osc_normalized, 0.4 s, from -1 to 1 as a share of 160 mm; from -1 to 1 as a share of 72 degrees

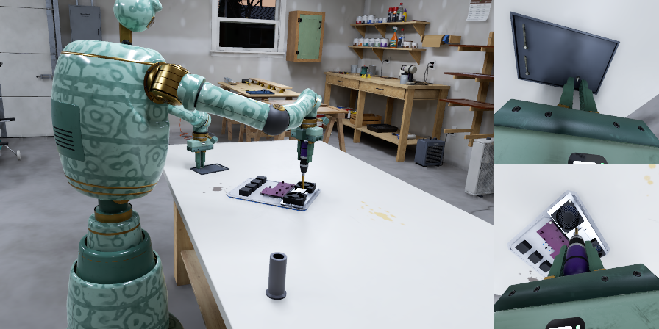R 552 -405 150, 1 0 -100, -7 -100 0, 32. L 500 106 15, 0 0 -100, -98 18 0, 12. Base. Camera -716 -1223 557, 72 63 -28, 66 -75 4

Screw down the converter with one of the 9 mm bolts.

[-0.001, 0.005, 0.002, 0.000, 0.000, 0.000, 1.00, 0.000, 0.000, 0.000, 0.000, 0.000, 0.000, 0.78, 0.000, 0.000, 0.000]
